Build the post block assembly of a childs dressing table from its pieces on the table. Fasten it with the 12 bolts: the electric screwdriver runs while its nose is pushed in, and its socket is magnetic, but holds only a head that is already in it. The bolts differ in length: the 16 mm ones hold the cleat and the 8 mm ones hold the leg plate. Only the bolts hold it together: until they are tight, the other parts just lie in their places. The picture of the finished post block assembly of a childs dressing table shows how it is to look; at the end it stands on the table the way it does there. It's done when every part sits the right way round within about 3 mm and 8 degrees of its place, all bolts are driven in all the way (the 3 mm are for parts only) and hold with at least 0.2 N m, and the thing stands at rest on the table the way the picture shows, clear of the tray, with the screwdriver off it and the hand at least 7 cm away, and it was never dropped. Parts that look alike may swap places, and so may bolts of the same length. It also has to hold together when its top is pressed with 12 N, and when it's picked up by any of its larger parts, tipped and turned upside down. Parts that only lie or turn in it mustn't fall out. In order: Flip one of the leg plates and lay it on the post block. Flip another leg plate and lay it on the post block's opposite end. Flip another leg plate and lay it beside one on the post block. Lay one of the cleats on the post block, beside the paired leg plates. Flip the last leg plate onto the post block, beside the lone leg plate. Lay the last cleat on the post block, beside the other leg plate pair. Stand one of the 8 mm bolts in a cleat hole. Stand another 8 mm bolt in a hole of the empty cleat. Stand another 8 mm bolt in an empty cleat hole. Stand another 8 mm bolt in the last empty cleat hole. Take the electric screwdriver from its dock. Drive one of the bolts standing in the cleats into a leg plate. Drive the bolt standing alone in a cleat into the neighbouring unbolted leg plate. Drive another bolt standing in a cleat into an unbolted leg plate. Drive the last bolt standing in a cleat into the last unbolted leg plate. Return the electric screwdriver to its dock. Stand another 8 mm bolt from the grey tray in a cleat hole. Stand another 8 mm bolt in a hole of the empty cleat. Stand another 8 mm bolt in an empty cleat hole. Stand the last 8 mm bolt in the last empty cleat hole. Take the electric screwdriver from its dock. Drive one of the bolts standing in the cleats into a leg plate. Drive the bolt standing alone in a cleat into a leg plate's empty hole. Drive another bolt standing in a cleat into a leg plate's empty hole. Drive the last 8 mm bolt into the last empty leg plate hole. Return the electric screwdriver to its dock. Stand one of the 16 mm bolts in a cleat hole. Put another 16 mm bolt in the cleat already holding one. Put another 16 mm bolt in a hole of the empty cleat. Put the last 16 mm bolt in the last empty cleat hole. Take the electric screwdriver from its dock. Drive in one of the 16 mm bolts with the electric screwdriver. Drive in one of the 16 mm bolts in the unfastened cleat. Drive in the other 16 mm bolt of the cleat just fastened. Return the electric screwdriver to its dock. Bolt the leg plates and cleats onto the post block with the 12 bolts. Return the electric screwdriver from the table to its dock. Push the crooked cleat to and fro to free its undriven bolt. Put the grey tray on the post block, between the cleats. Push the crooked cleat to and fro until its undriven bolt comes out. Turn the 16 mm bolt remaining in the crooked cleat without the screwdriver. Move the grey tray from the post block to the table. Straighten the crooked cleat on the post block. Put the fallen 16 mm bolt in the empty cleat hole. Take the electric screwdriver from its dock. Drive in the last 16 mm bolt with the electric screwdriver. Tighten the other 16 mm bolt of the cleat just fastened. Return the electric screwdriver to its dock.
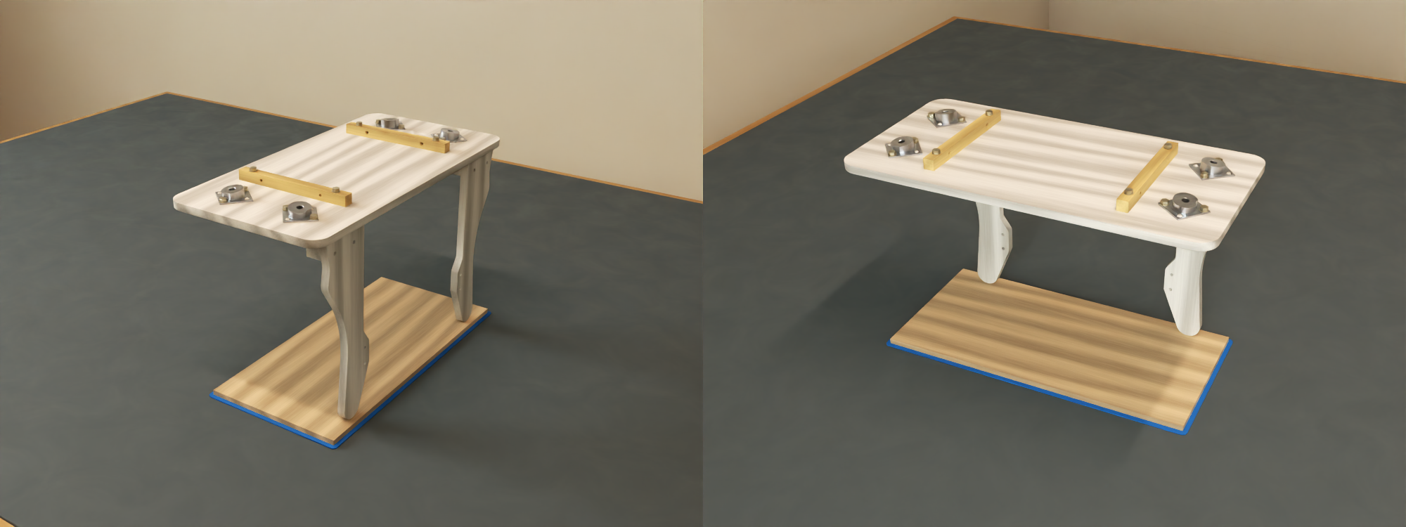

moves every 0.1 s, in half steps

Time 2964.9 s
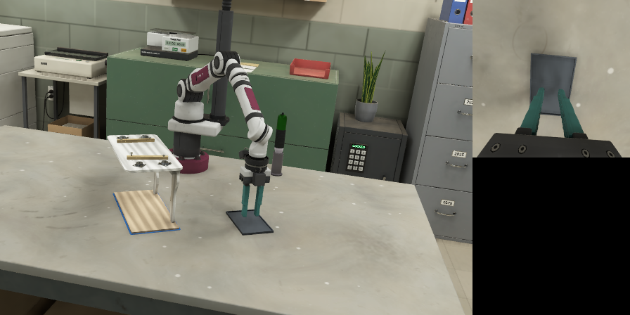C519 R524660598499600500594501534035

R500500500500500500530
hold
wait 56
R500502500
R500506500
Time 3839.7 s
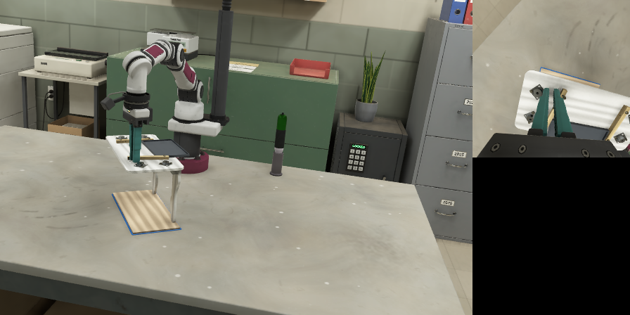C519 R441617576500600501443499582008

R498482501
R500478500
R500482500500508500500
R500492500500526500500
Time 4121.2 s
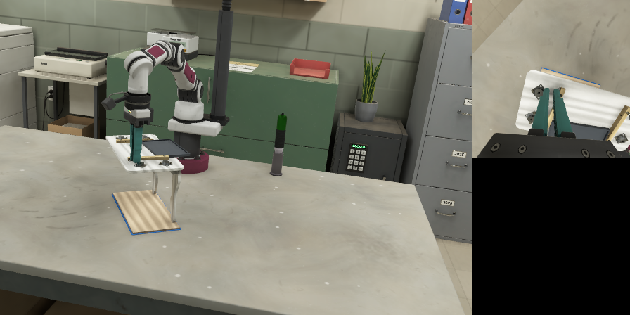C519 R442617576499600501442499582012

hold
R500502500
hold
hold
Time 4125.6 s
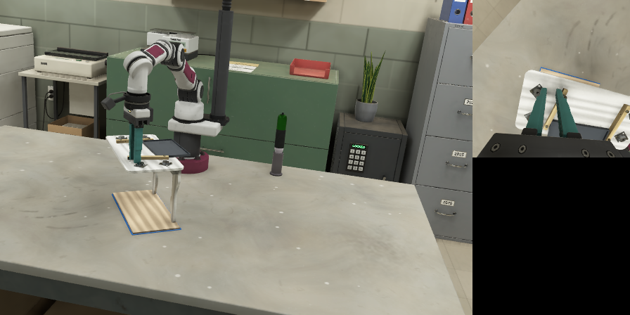C519 R442617576499600501444499583018

hold
hold
hold
R499502498
R497502500
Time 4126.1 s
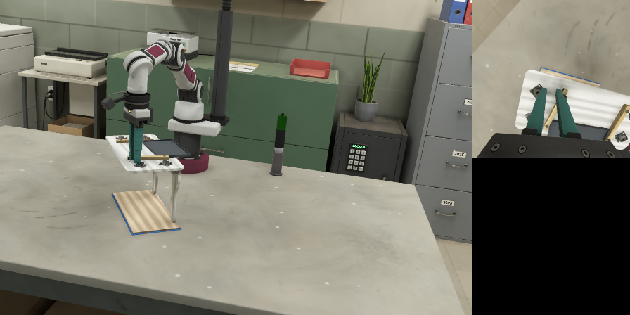C519 R442617576499600501443499582018

hold
hold
R497502502
hold
hold
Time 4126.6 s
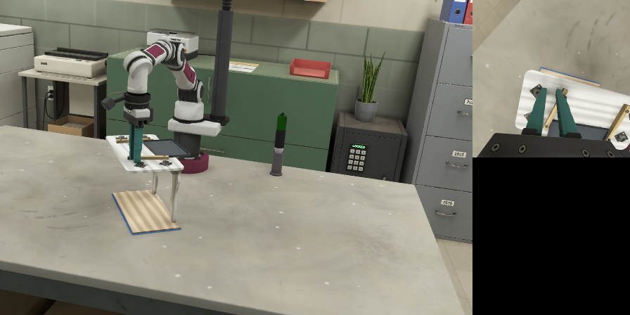C519 R442617576499600501444499583018

hold
hold
hold
hold
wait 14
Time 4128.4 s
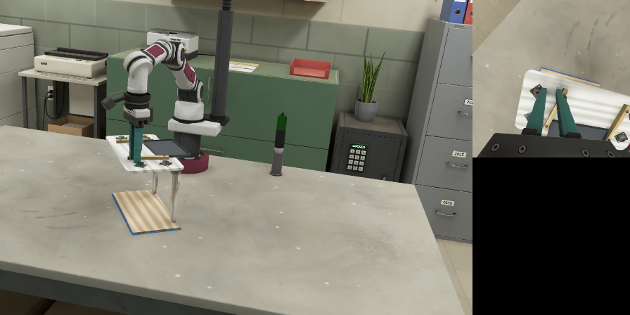C519 R442617576499600501443499582018

hold
hold
hold
hold
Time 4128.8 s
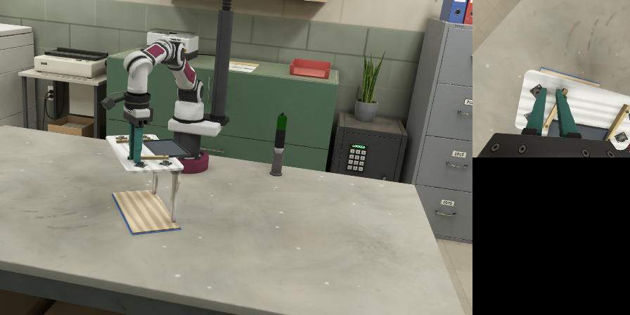C519 R442617576499600501443499582018

hold
hold
hold
hold
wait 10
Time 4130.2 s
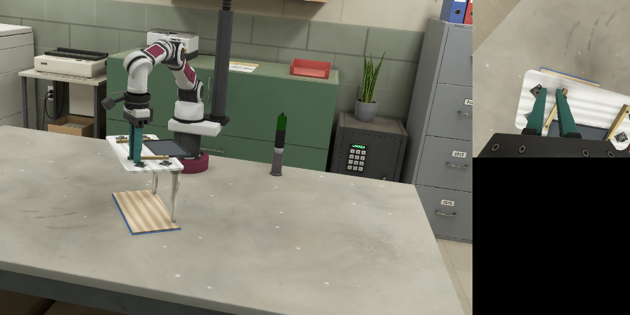C519 R442617576499600501443499582018

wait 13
R498502501500498500491
hold
hold
hold
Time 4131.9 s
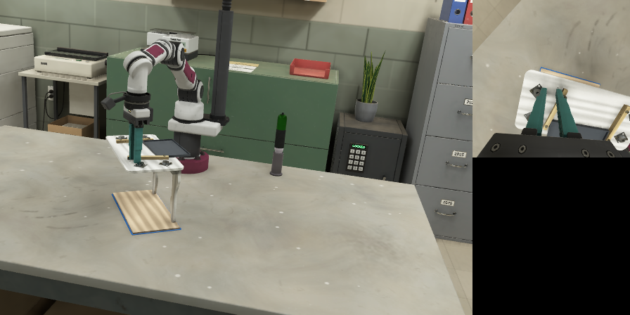C519 R442617576499600501443499582018

hold
hold
hold
R500494500
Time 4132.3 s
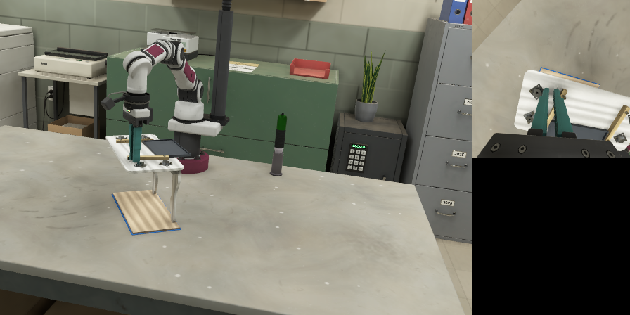C519 R441617577499600501443499582009

R500486500
R499480498
R498478501
R500484500500514500500
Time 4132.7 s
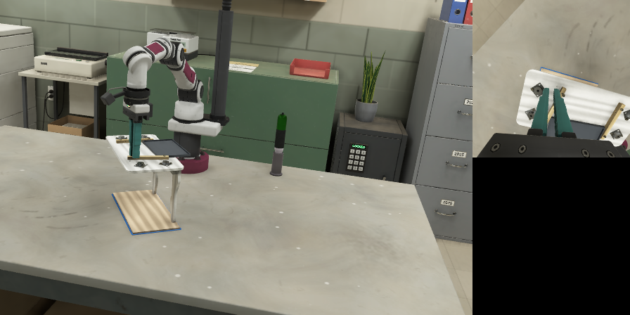C519 R441613577499600501443499582009

R500494500500532500500
R508500497500530500500
R514498492500514500540
R511498492500504500540
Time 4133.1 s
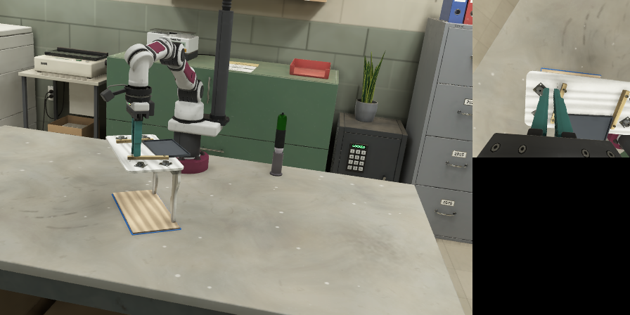C519 R443612576499600501457499590011

R505500496500500500540
R502500499500500500540
R502500499500500500540
R500500500
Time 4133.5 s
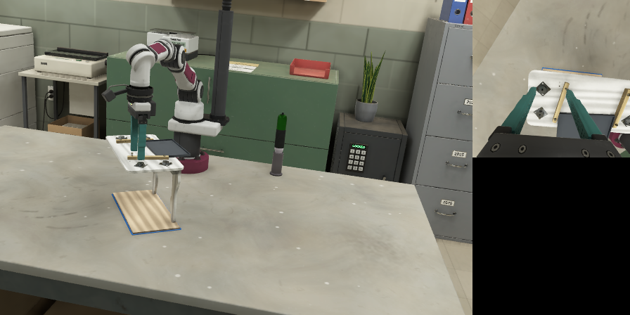C519 R443612575499600501458499591069

hold
hold
hold
R500506500
R499516498
